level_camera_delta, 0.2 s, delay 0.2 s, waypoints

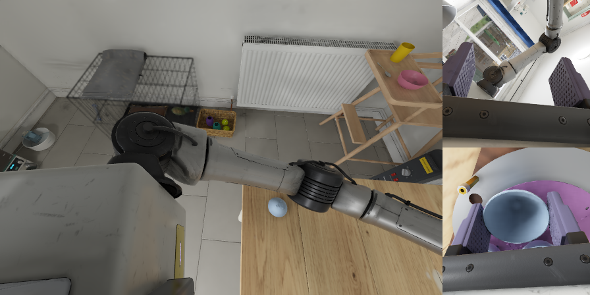R 224 585 -624, -17 98 12, 59 1 81, 66. L 393 368 -191, -52 28 -81, 36 -79 -50, 88. Base. Camera 628, 0 87 50, 100 0 0

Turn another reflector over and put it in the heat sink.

R498502500498498495489 L500500499 B500500500
